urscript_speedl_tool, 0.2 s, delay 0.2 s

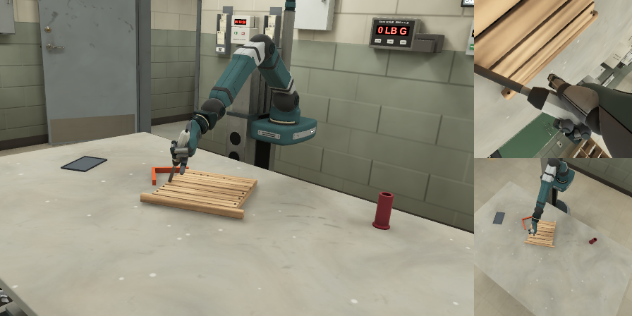R -200 357 1171, -90 25 -35, 42 38 -82, 0, tips 65 96 79, 21 32 68, 4 33 59. Base. Camera 501, 2 29 96, 100 -6 0

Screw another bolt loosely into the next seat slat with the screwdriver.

speedl(in_tool([-0.028, -0.084, -0.024, 0.11, 0.05, 0.48]), a=5)
rq_move(255)
set_thumb([0.000, 0.000, 0.000])
set_index([0.000, 0.000, 0.000])
set_middle([0.000, 0.000, 0.000])
set_base([0.000, 0.000, 0.00])
